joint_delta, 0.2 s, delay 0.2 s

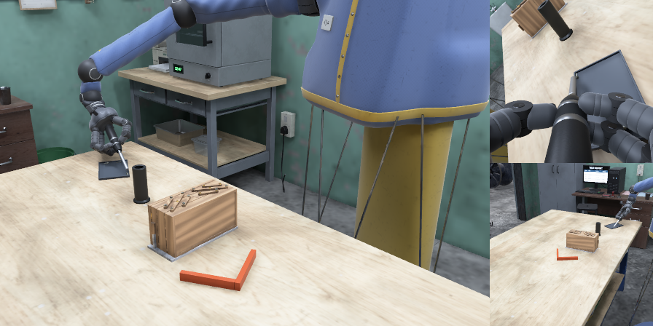R joints 77 61 -105 74 -57 63 139, 710 -439 64, -16 87 -46, 79 -17 -59, 16, tips 0 -24 159, 15 16 158, -15 13 160. Torso joints 713. Base. Camera 940 1099 593, -39 -85 -37, -91 41 0

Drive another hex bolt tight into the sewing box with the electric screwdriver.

R501480485471493516478485t500512495i500490495m500490494 B500500500
